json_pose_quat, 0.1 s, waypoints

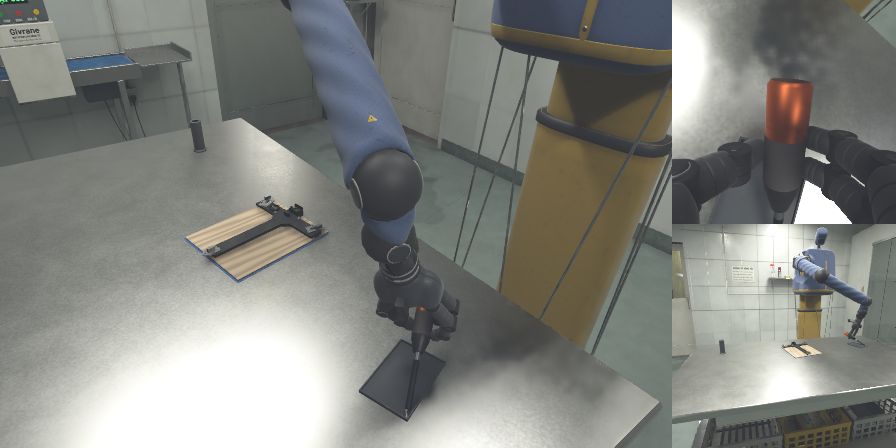R 598 128 74, -41 -3 -91, -54 82 21, 27, tips 0 -26 176, 15 24 177, -15 24 178. Base. Camera 1064 524 669, -48 -69 -54, -82 57 0
{"arm": {"position": [0.598, 0.128, 0.074], "rotation": [0.207, 0.299, -0.930, -0.048], "gripper": 0.027, "thumb": [0.000, -0.026, 0.176], "index": [0.015, 0.024, 0.177], "middle": [-0.015, 0.024, 0.178]}, "base": [0.000, 0.000, 0.000]}

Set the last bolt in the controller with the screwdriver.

{"arm": {"position": [0.598, 0.128, 0.076], "rotation": [0.192, 0.311, -0.931, -0.010], "gripper": 0.013, "thumb": [0.000, -0.007, 0.168], "index": [0.015, 0.010, 0.173], "middle": [-0.015, 0.009, 0.173]}}
